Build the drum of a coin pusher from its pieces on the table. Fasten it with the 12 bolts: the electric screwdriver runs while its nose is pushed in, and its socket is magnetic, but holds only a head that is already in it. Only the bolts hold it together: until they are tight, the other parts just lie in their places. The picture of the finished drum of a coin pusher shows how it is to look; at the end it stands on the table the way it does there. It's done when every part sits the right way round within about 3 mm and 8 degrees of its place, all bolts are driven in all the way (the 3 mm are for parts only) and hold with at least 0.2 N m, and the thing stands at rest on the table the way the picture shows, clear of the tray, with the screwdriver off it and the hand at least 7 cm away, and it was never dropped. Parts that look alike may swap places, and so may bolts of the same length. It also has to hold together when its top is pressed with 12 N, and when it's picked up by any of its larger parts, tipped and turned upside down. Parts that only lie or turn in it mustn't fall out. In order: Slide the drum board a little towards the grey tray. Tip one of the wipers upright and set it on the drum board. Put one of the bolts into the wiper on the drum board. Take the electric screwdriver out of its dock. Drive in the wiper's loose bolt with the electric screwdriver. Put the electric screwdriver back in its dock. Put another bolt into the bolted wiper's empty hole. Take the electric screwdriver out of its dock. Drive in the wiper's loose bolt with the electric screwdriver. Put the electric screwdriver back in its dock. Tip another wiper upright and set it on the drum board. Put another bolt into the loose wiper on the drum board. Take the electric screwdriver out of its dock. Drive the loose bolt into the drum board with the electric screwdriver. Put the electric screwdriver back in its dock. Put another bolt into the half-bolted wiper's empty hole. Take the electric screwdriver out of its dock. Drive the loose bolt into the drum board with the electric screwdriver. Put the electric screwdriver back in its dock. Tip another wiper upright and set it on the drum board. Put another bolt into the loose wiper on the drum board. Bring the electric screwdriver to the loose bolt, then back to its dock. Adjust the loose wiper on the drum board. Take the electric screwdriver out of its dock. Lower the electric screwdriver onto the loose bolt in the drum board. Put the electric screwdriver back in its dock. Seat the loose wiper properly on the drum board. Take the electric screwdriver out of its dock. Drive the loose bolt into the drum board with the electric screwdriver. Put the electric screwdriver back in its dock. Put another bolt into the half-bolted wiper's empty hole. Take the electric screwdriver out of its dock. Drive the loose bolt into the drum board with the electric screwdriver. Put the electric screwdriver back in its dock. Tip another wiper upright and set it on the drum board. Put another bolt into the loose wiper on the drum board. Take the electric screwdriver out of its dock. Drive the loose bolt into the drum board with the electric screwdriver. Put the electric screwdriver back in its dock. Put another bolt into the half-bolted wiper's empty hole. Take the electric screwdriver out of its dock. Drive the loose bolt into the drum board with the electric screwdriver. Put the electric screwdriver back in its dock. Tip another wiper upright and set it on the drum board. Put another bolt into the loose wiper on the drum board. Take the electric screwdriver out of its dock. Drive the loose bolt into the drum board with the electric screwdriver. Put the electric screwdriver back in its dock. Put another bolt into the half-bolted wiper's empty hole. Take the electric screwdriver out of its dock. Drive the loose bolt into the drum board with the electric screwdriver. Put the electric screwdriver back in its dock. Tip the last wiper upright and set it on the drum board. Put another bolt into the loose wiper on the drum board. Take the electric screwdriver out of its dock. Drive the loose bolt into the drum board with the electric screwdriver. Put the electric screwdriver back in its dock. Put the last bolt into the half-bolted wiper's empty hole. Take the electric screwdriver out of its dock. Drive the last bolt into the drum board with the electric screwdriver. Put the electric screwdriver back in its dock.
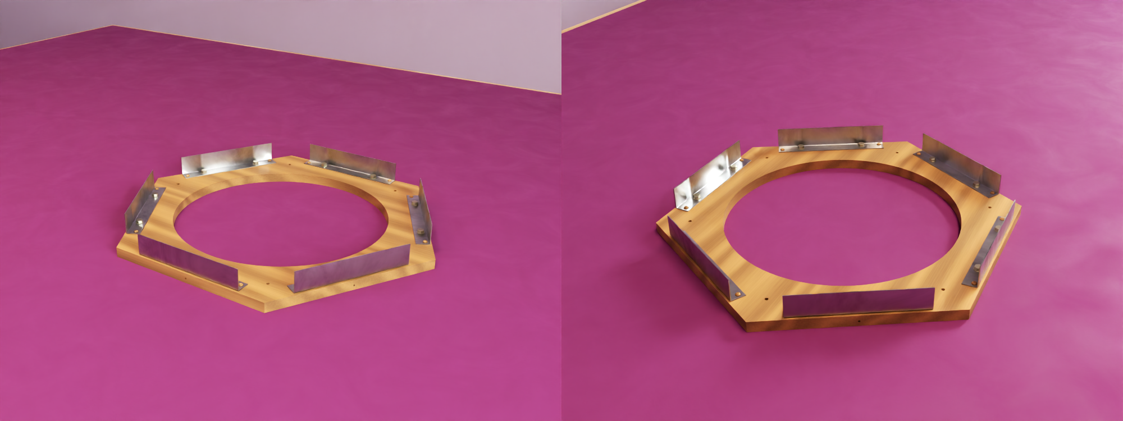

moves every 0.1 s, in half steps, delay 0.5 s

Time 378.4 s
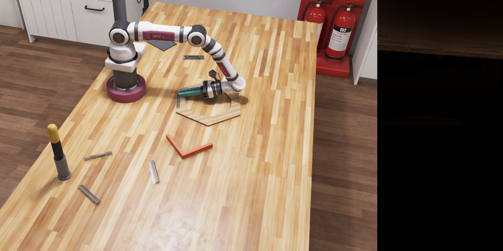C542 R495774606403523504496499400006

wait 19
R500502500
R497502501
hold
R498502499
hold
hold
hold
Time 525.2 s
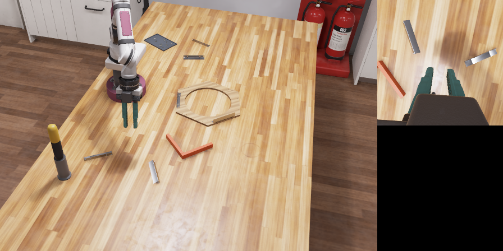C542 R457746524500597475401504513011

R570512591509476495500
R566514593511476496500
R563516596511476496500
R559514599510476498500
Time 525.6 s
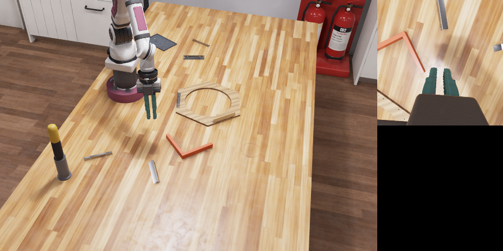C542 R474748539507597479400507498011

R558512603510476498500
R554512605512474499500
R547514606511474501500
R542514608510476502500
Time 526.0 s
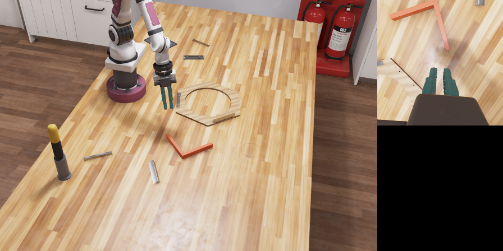C542 R488750557511598485402509482011

R539514609508476502500
R535514609508476502500
R531514612510476502500
R527514612509476504500
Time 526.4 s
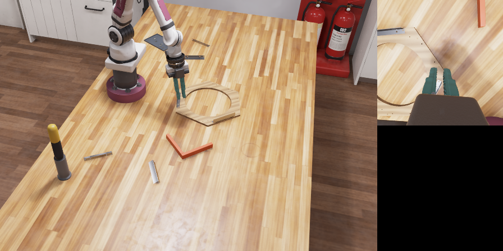C542 R499753578513599492407509466011

R522512612507476503500
R517514614507476503500
R513514617506476505500
R509514617506476505500
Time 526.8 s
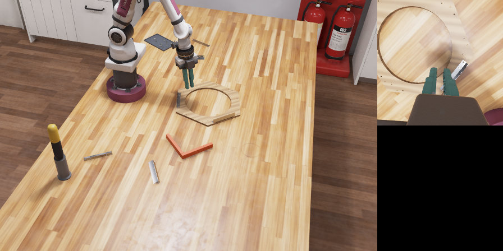C542 R507756600511599497413508451011

R504514617505478504500
R500514617505478504500
R494514616504478506500
R489514617502478505500
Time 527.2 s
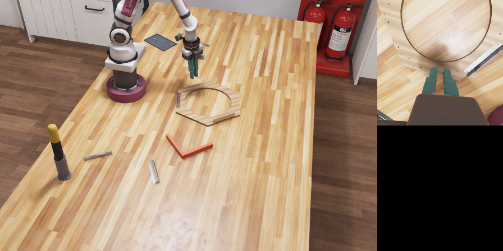C542 R511759622508600501422507438011

R483514616503480504500
R477514613503480504500
R472514611502480505500
R466514610500482504500
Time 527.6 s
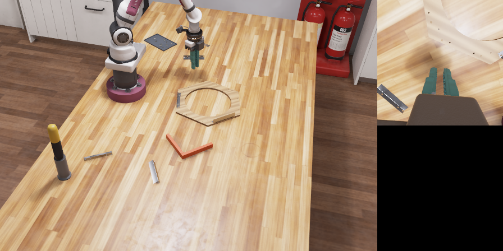C542 R512762645504600502433504426011

R462512608501484503500
R456510603501486503500
R446510600503488504500
R436512598
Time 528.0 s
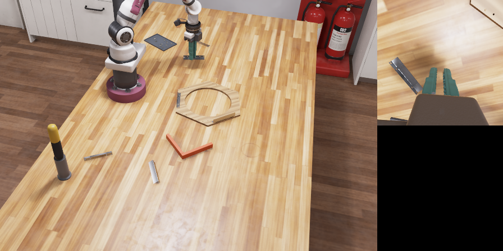C542 R508765668501600502444502417011

R429512595502496501500
R427510580
R430508564
R443508546
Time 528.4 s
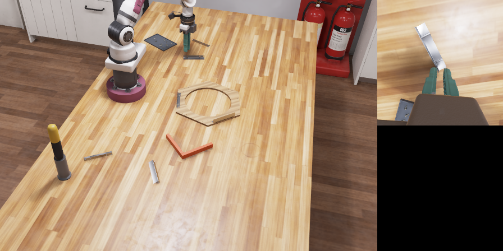C542 R500767689499600500453499412011

R458506529
R475504515
R490502506
hold
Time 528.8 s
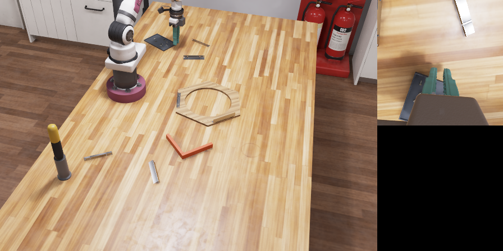C542 R486769707499600499455499410011

hold
hold
hold
hold
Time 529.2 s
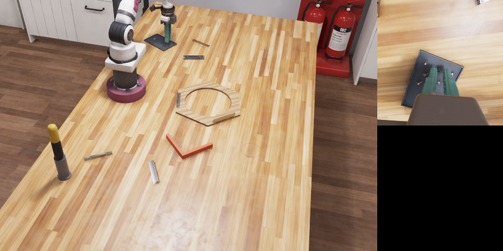C542 R479770712499600500455500411011

hold
hold
hold
hold
hold
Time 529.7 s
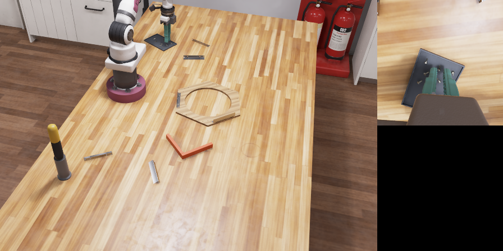C542 R479770712498600501455500410011

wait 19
R497504501
R490522506
R481540511500498500500
R482538509
R491520505
R497504501502500501500
R500500500
hold
hold
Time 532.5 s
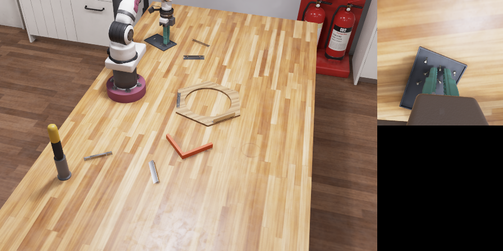C542 R476776714498600500456499410011

hold
hold
hold
hold
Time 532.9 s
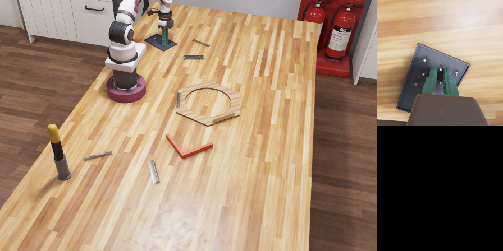C542 R475777714498600501456500410011

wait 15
R500500500500500500489
hold
hold
hold
hold
hold
hold
hold
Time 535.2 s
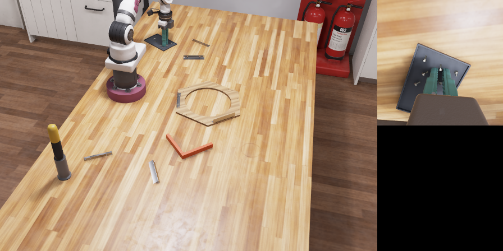C542 R476777714498600501456500410007

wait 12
R500498500
R502484496
R504468491
R515464463494494499500
R530468432486484498500
R539474408473472496500
R543478399462462495500
R543484394456456499500
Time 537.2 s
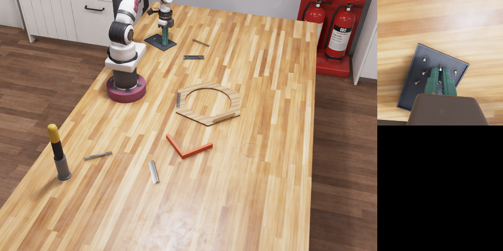C542 R476774713498600501456500410006

R544486393453452502500
R544488393451452506500
R543488394449452509500
R543490394449452514500
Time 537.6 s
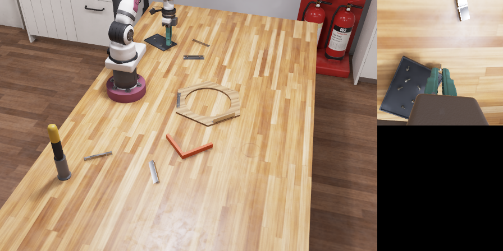C542 R483768697501599486473487405006

R542492392449452518500
R542492392450454521500
R542494392451456523500
R542494392452458526500
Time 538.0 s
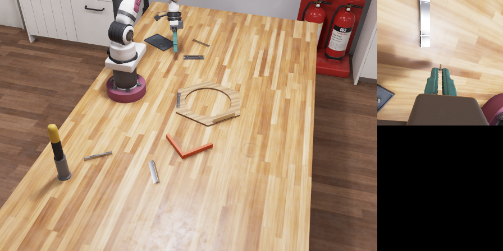C542 R492765675506590457505457410006

R542494392453458529500
R542492392456460532500
R542494394457460535500
R542496394458462538500
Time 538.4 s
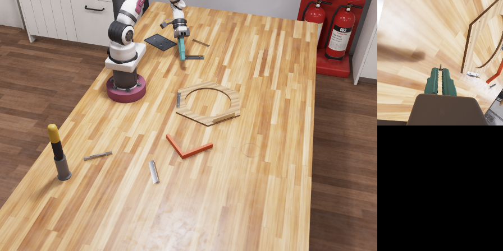C542 R501764653512573433539434436006

R542496394458462538500
R543496394460464538500
R543498394461464539500
R543498394464466538500
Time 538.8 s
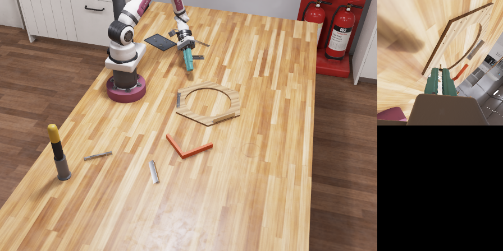C542 R510763632518554418568433471006

R542498394466466539500
R541498395468466540500
R539500394470468539500
R539502394475472535500
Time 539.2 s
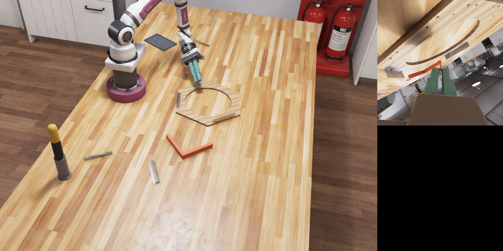C542 R518762610527536411587452507006

R538508396479476530500
R532522413487484518500
R524538436494492508500
R515542463
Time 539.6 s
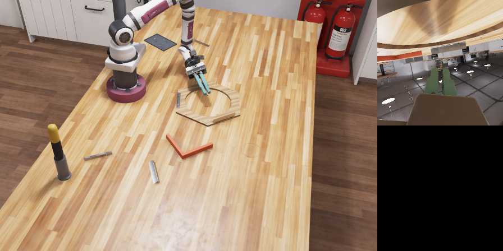C542 R527762588539525411592482535006

R509538482500498500500
R503526493
hold
hold
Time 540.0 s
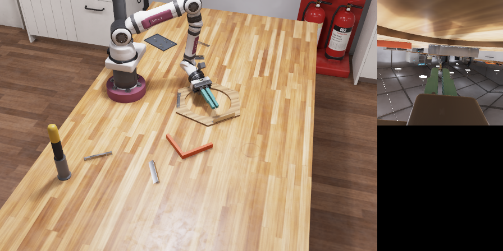C542 R533766570545522413589499546006

hold
hold
hold
hold
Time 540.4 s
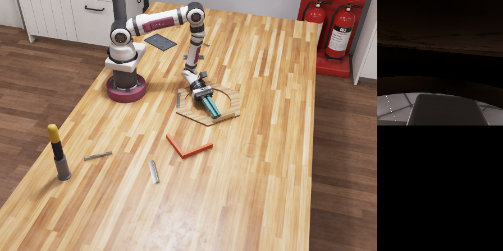C542 R535772568545522414589499546006

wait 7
R499500497
R501500494
R500502491
R501502494
hold
R500502500
R500502500
R500502500
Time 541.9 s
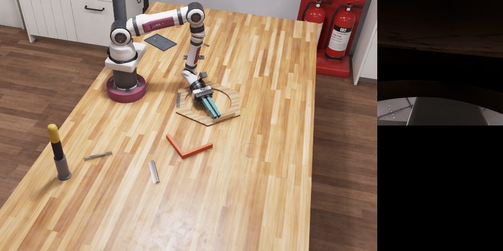C542 R535772567545522414589499546006

R500502500
R500504500
R500504500
R499504502
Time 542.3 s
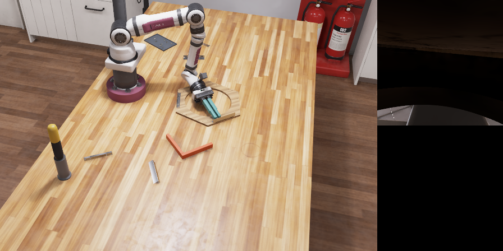C542 R534772566545522414589499546006

R499504502
R499504502
R499504502
hold
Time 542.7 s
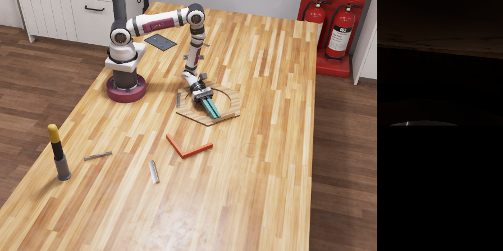C542 R535773566545522414589499546006

hold
hold
hold
hold
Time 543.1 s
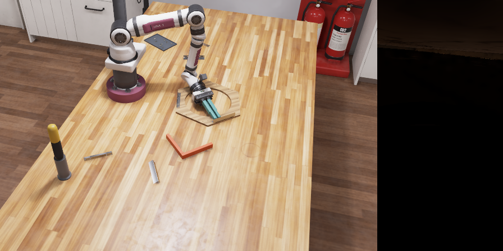C542 R534774566545522414589499546006

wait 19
R500502500
R501502498
hold
R501502498
hold
hold
hold
hold
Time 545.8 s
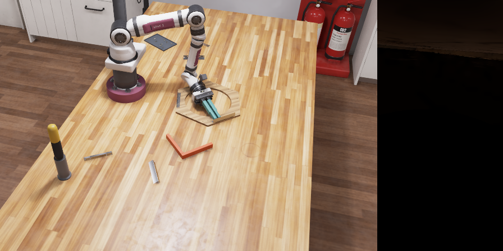C542 R535774566545522414589499546006

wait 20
R500500500
hold
hold
hold
hold
hold
hold
hold
R500500500500500500514
R500500500500500500505
hold
hold
hold
hold
R499498502
R497492507
R494482513500500500511
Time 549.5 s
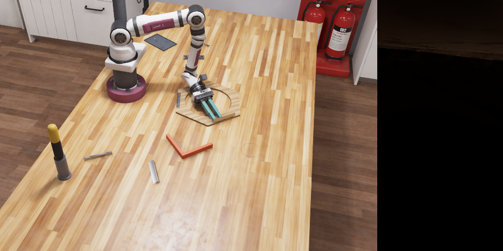C542 R535774566545522414589499546012

R492472512
R493464510
R496468509
R497476507
hold
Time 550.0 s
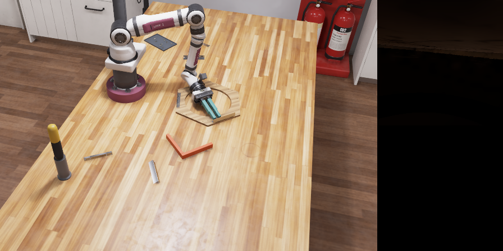C542 R534772568545523414589499546012

R500496500
hold
hold
hold
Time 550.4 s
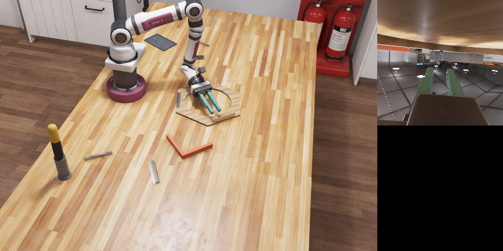C542 R533766570546523414588499547022

hold
hold
hold
hold
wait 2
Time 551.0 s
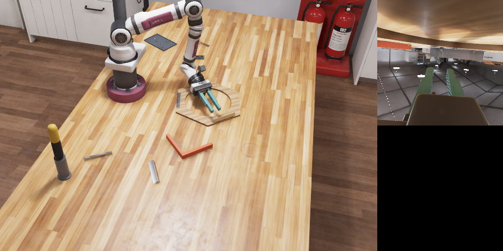C542 R533765570545522414589499546022

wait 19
R493496497
R478488490
R456482481501514498500
R434478471504538495500
R420478464507560490534
R414480462508572488500
R415482464510576487500
R417482465512578484500
R419482466511578481500
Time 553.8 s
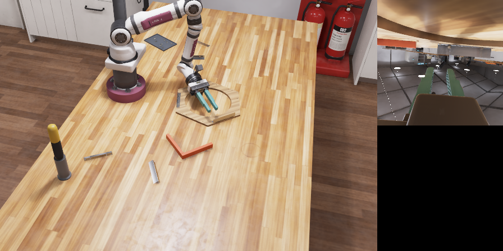C542 R527763567540523411591498541022

R421484467512578479500
R421484467511576476500
R421486467510574474500
R421486467509574471500
